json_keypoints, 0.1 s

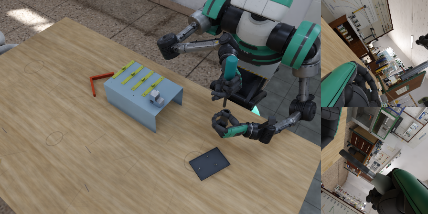R 601 71 371, 97 -17 -16, 17 98 -6, 0, tips 15 52 120, 23 44 123, 5 36 118, -10 39 72, -22 37 69. L 545 60 210, -11 -97 22, -99 11 0, 0, tips 18 -39 106, 20 -52 108, 6 -44 67, -10 -41 60, -21 -41 54. Base. Camera 1146 260 1013, -50 -38 -78, -60 80 -1
{"right": {"points": [484.1, 91.3, 389.9, 599.1, 60.7, 371.7, 602.4, 80.4, 370.5], "thumb": [15.2, 51.9, 119.5], "index": [22.9, 44.0, 123.3], "middle": [4.7, 36.4, 118.1], "ring": [-9.5, 39.0, 71.6], "little": [-22.0, 37.4, 69.0]}, "left": {"points": [558.0, 176.7, 183.2, 534.8, 61.6, 209.7, 554.7, 59.3, 209.7], "thumb": [17.6, -39.0, 105.9], "index": [19.7, -51.5, 107.7], "middle": [6.3, -43.7, 67.3], "ring": [-9.9, -41.2, 59.9], "little": [-21.1, -40.8, 54.0]}, "base": [0.0, 0.0, 0.000]}

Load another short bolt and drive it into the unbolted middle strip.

{"right": {"points": [487.3, 79.5, 359.4, 602.6, 47.6, 346.1, 606.0, 67.1, 343.4], "thumb": [29.4, 75.4, 104.1], "index": [14.1, 21.0, 108.7], "middle": [3.9, 31.6, 114.3], "ring": [-9.6, 40.2, 65.6], "little": [-20.5, 39.2, 59.7]}, "left": {"points": [557.7, 176.6, 183.5, 534.5, 61.5, 210.0, 554.3, 59.2, 210.0], "thumb": [18.2, -41.1, 104.9], "index": [19.5, -49.3, 105.6], "middle": [6.3, -43.7, 67.2], "ring": [-10.0, -41.1, 60.2], "little": [-20.3, -40.0, 54.4]}, "base": [-0.1, 0.0, 0.000]}
